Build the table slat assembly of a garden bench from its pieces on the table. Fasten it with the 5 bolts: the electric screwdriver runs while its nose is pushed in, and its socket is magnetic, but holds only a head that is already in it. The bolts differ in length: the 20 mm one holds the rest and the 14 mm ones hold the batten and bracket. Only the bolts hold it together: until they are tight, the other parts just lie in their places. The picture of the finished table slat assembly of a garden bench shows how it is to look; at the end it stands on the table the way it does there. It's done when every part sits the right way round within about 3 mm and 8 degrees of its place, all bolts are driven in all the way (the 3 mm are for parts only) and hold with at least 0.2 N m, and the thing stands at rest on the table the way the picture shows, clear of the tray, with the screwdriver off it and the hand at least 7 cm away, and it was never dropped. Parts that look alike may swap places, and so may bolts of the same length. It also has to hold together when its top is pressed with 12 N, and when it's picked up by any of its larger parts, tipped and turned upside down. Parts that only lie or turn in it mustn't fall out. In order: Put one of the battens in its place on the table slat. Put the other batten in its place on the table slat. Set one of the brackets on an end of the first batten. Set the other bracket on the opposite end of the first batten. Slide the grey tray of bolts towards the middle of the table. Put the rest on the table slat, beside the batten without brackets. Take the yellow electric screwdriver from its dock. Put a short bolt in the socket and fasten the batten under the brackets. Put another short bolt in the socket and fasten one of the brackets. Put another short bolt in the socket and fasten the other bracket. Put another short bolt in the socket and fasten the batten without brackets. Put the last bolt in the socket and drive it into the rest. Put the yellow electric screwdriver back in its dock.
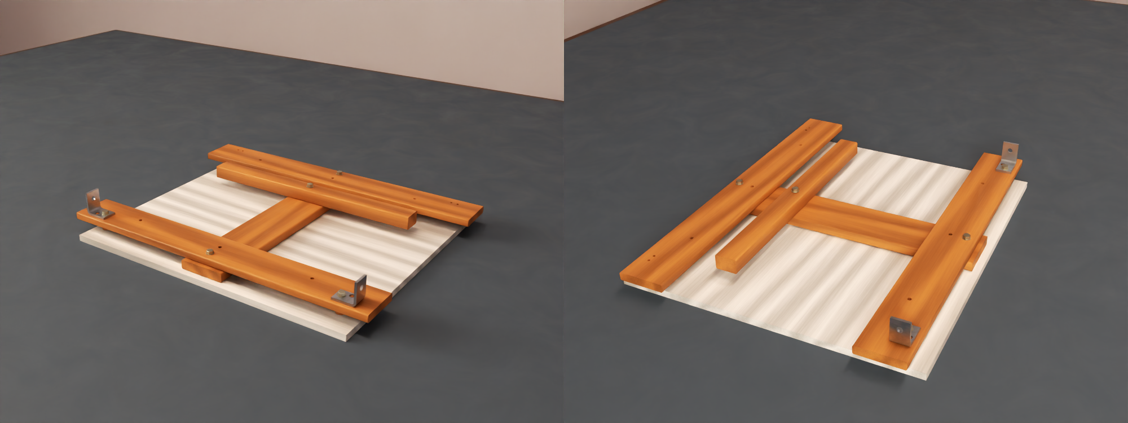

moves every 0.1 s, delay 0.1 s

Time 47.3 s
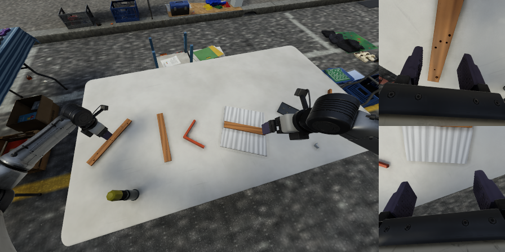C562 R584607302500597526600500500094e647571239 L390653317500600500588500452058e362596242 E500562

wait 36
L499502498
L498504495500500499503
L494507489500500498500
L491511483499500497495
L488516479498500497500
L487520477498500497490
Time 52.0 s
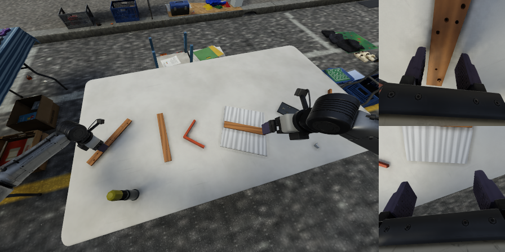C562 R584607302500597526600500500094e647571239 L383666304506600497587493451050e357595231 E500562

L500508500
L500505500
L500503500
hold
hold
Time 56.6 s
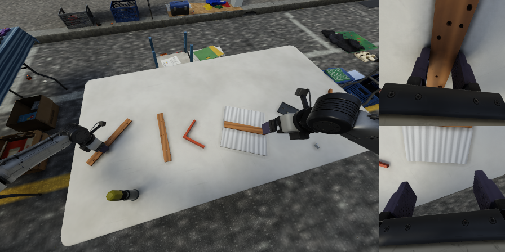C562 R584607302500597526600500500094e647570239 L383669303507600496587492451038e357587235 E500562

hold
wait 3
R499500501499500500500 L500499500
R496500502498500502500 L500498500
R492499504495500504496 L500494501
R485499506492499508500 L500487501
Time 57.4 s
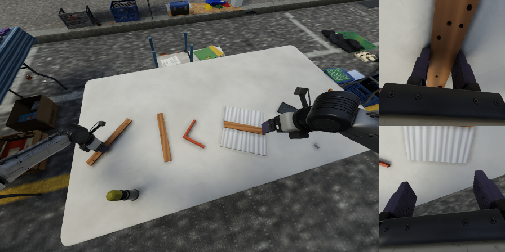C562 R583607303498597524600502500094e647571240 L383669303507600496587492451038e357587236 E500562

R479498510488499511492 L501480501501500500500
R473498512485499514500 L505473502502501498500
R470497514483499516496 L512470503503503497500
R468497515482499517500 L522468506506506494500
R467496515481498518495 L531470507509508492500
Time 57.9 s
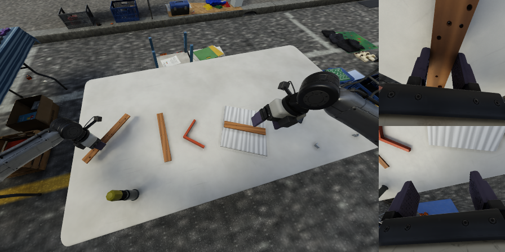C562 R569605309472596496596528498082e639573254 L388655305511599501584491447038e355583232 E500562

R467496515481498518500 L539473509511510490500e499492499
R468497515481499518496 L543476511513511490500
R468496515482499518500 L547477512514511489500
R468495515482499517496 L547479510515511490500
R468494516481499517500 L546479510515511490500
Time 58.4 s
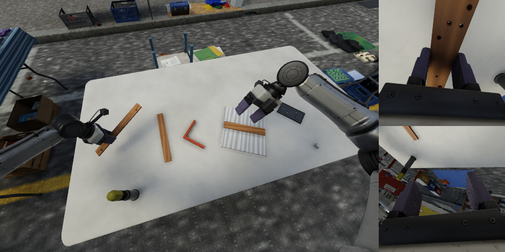C562 R554604316447578468584552488069e629578266 L408644310528594518573491432038e355582233 E500562

R468494516481498517495 L546479511516511490500
R469494516482498518500 L547479512516511491500
R470493516482499518496 L548479511517510491500
R470493516481499518500 L549479511518510491500e506504515
R469493516481498517496e463515520 L548478511519510492500
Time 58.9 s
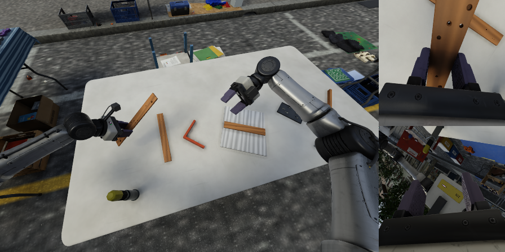C562 R538601325429543445566569469060e613587279 L433633316547580536558503418038e357584237 E500562

R469493517481498517500 L548477512520510493500
R472491517483499517497e458518515 L549478511520509493500
R476495515485499515500e460523510 L550480511520508493500
R481496511488499512500e465520507 L550479511521507493500
R486498507491499508500 L550480512522507494500
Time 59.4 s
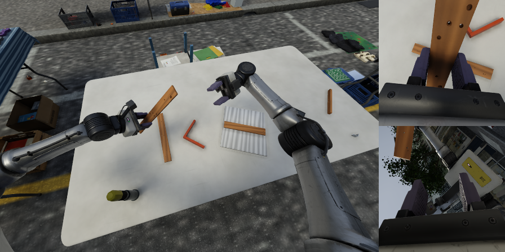C562 R524597333424503435546572449053e593595287 L458621322563558552545527415038e363587248 E500562

R492497505495500504500 L549479512522506494500
R497499503497500501500 L549481512522505494500
L549481511522504494500
L548483511522503495500
L546484510521502496500
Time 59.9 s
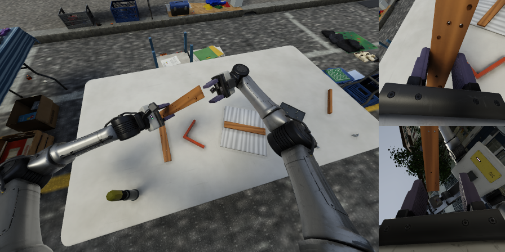C562 R521596335424494435543571444053e585599289 L486610329574525563541557429038e380606262 E500562

L541487508519502496500
L534489506515501497500
L523493505511500498500
L513496503507500498500
L505499501
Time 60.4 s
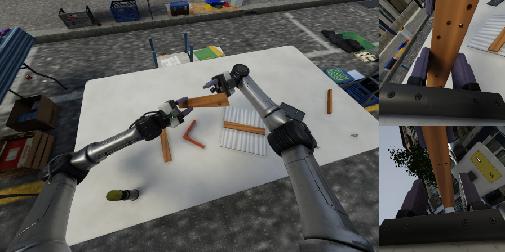C562 R521596335424494435543571444053e585599289 L501605332576507565543571443038e393618266 E500562

L501500500
hold
hold
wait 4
R499500499e498505499
R497500497
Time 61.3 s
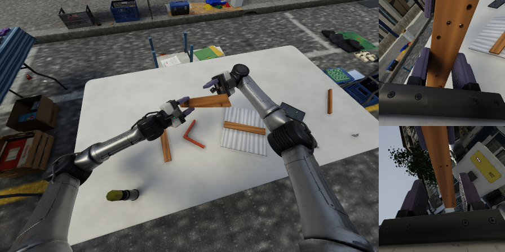C562 R521596335424494435543571444053e585599289 L502605332576505565543571444038e395619266 E500562

R493500495e498509497
R490499492501500500500
R487499488501499500500
R484498485
R483498485
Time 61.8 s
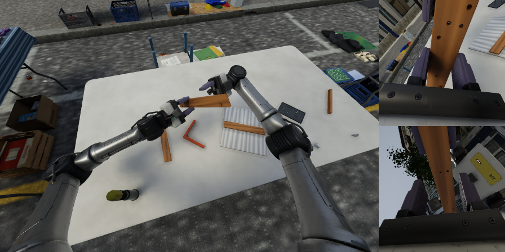C562 R516595331425495434543571445053e585603287 L502605332576505565543571444038e395619266 E500562

R485499486501500500500
R488499489
R491499492e498509497
R493499494
Re495508498
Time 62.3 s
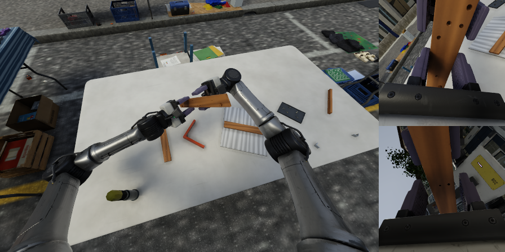C562 R509594324425495434543572445053e585607285 L502605332576505565543571444038e395619266 E500562

R498500499
hold
hold
R500500500500500500460
R500500500500500500460
R500500500500500500460
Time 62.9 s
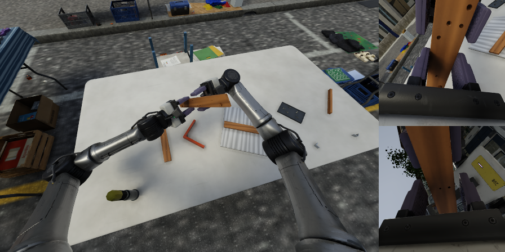C562 R508595324425495434544572445047e584609285 L502605332576505565543571444038e395619266 E500562

R500500500500500500460
R500500500500500500461
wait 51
L500500500500500500514
hold
hold
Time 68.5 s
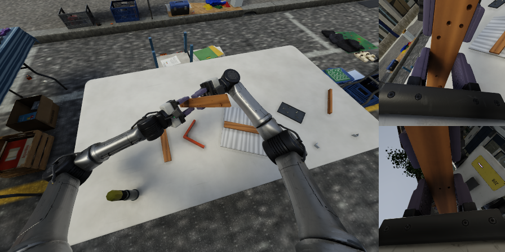C562 R508595324425495434544572445038e584609285 L502605332576505565543571444038e395619266 E500562

hold
hold
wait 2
L498500498
L495500496
R501500500 L489499491
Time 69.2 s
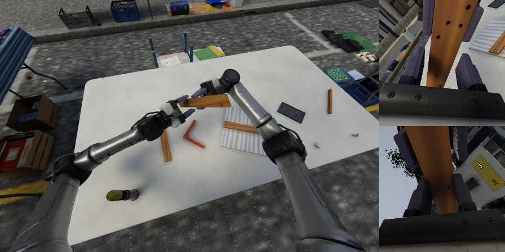C562 R508595324425496434544572446038e584609285 L502605332576505565543571444052e395619266 E500562

R504502500501500498500 L483499487499500500500
R510505500503500495500 L477499484496500500500
R518510500506500492500 L473500484491499500500
R528516501509500488500 L471500487485497500500
R537521502512500484500 L471500491479495500500
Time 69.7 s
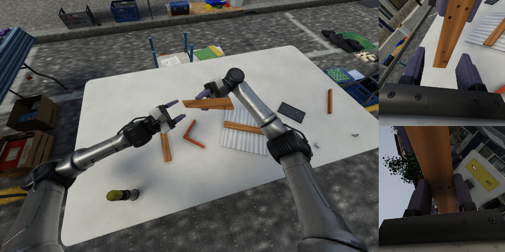C562 R515599324425509434551570451038e590606284 L489605324574513566544564437052e382614259 E500562

R542524503514500481500 L472501495475493501500
R545527504514501480500 L472502498472491501500
R546530504514501480500 L470503498471490501500
R546531504515501480500 L467502496471488501500
R545530505515501480500 L465502494472486501500
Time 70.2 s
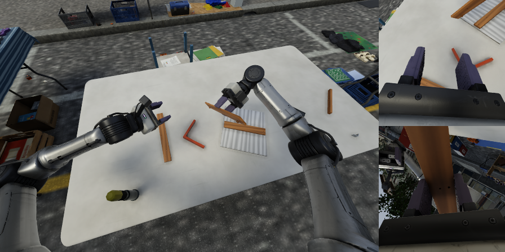C562 R538613326434550443573559467038e605600280 L473606322563546563556529423052e372600256 E500562

R546531505514501480500e526487488 L464502492473484502500
R546531505514501480500 L463502491475483503500
R546532504515502480500 L461502490476481503500
R546533504515502480500 L459502488477480504500
R546534504515502481500 L458502486478479505500
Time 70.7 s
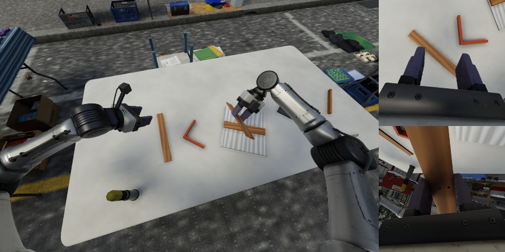C562 R560628328454580460589539476038e615596274 L456607317544572554577501436052e367592252 E500562

R546533505515502481500 L457501485480477505500
R546532505515502482500 L455500484481476506500
R545532504515502482500 L454501483482475507500
R542532504514502483500 L455501482484475508500
R537529504513502485500 L460501483487477508500
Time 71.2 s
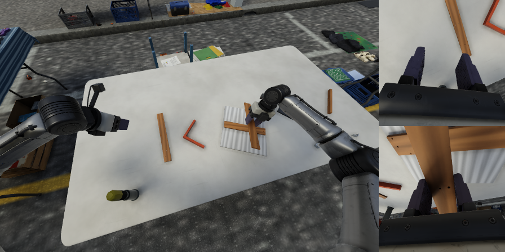C562 R583645330483597485597514480038e626596265 L433607308517591538596493474052e360584245 E500562

R531525504510501488500e510500489 L466500486490481507500e493488488
R522517503507501491500 L476500491493487505500
R514510502505501495500 L484500495496492503500
R506504501 L493500498498496502500
R502501500501500499500 L498500499
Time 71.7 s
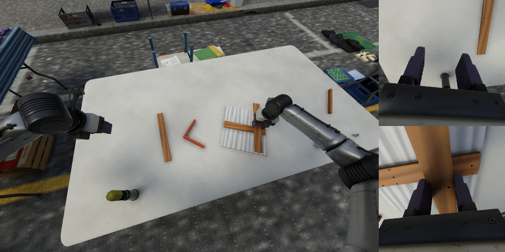C562 R596655332499600500598501479038e631596259 L419607302500596527600500500052e357579239 E500562

hold
hold
R500500500
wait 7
R502501500
R505503499
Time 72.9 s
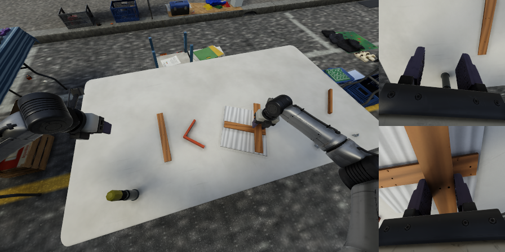C562 R596655332500600500598500480038e631596259 L419607302499596527600500500052e357579240 E500562

R511505497
R518507496499501499500
R521510495
R518512496
R513513497
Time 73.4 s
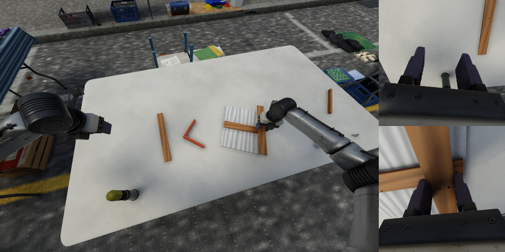C562 R603659330500600499598499479038e632596257 L419607302499596527600500500052e357579240 E500562

R507512498
R503510499
R500507500
hold
R500501500
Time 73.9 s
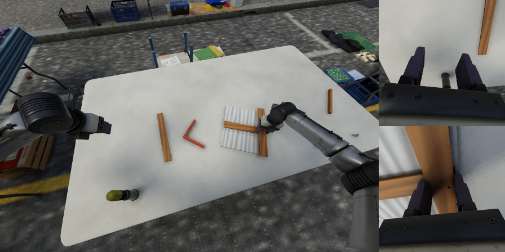C562 R606664329501600499598499479038e633598255 L419607302499596527600500500052e357579240 E500562

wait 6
R500501500500500499500
R500502500
R500503500
R500503500
R500503500
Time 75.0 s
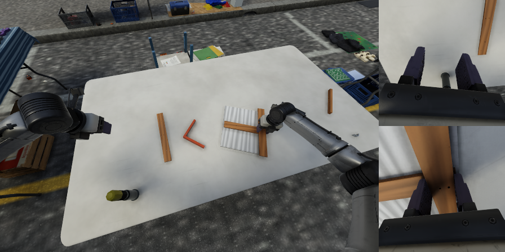C562 R606665329501600499598498479038e633599255 L419607302499596527600501500052e357579240 E500562

hold
R500502500
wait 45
R500502500499500500514
R500502500499500500507
hold
hold
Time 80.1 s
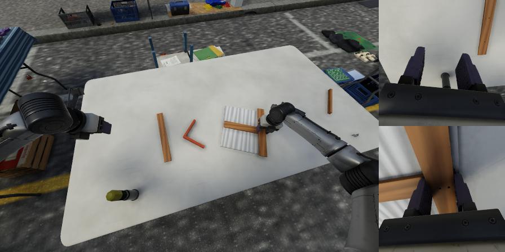C562 R606665330501600499598499479041e632599256 L419607302499596527600500500052e357579240 E500562

hold
R500499500
R500497499
R500490499
R500482500
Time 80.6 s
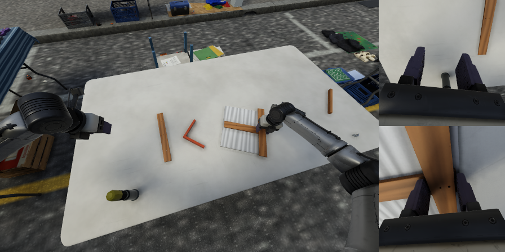C562 R606664329501600498598498479045e633598255 L419607302499596527600501500052e357579240 E500562

R495476499
R487474497500499500504
R476479493500497500500
R466485491500496500500e499494504
R459492489500496500500
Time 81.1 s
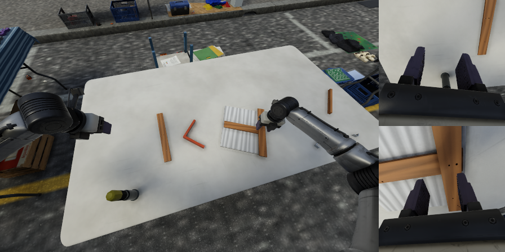C562 R599653327501600499598498481049e634595255 L419607302499596527600500500052e357579240 E500562

R455497487500496500500
R452500486500495501500
R451501485500495501500
R451500486499495500500
R452500486499495500504
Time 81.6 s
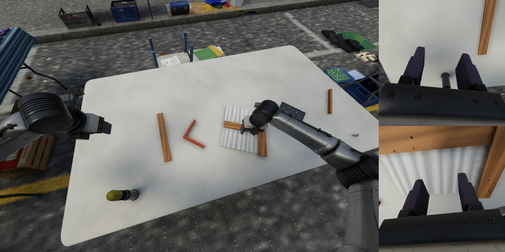C562 R575652320501600499599499489049e630597260 L419607302499596527600501500052e357579240 E500562

R451499486500495501500e482507517
R451500485500495501500
R451500486500495500500
R451500487500495500500
R450500486500495500500
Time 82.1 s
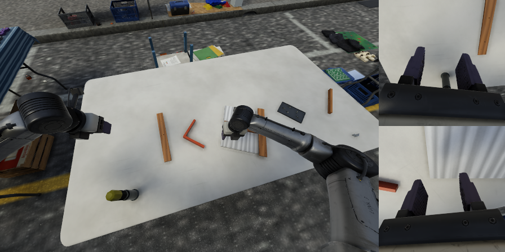C562 R547652312501600499600499499053e617603270 L419607302499596527600501500052e357579240 E500562

R451500486500495501500
R451500486500495501500
R452500486500495500504e466506518
R452500486500495500500
R452499487500495500500
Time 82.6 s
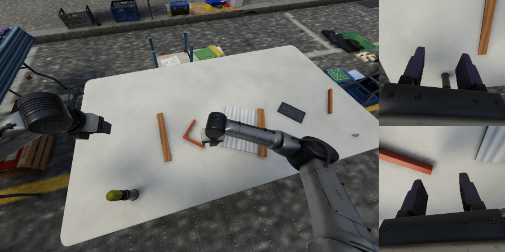C562 R522652305501600500600499508055e599607279 L419607302499596527600501500052e357579240 E500562

R451500487500495501500
R451500486500495501500
R452500485500494500500
R452500485500495500500
R452500486500495500500
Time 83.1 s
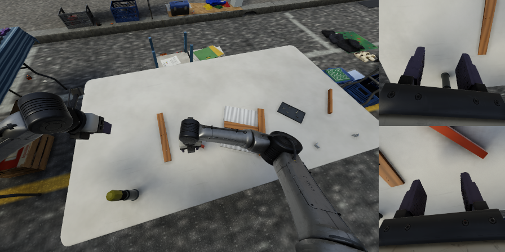C562 R500652298501600499599499517057e582611284 L419607302499596527600501500052e357579240 E500562

R452500486500495500500e455500506
R455500487500495501500
R461499489500496501500
R470500492500497500500
R480500494500498500500
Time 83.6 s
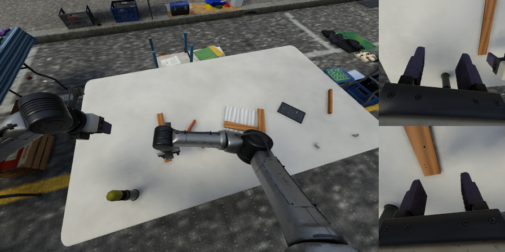C562 R476652291501600499597499525057e557612287 L419607302499596527600501500052e357579240 E500562

R490500497
hold
hold
hold
hold
hold
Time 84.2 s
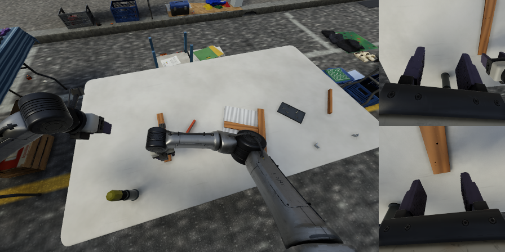C562 R473652291500600499597500526057e554612287 L419607302499596527600500500052e357579240 E500562

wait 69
R500501500
R499504500
R499510500501500500497
R499517499501500500507
R499523499500500500504
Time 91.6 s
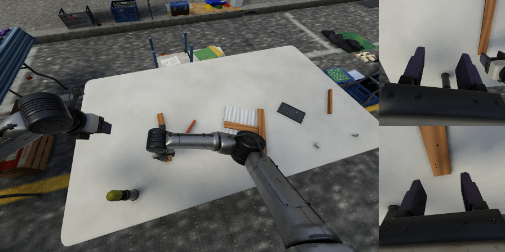C562 R473656291501600500597499526054e554614286 L419607302499596527600501500052e357579240 E500562

R499526499500500501500
R500525499500500501505
R500521500
R500515500
R499510500
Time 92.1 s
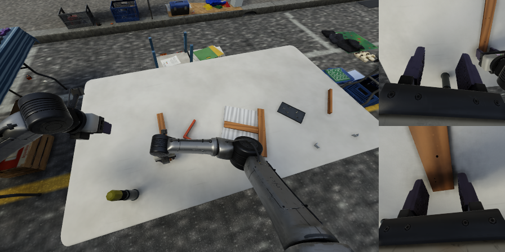C562 R472666290500600500597500526049e554618283 L419607302499596527600500500052e357579240 E500562

R500506500
R500503500
hold
R500501500
R500500500500500500460
R500500500500500500460
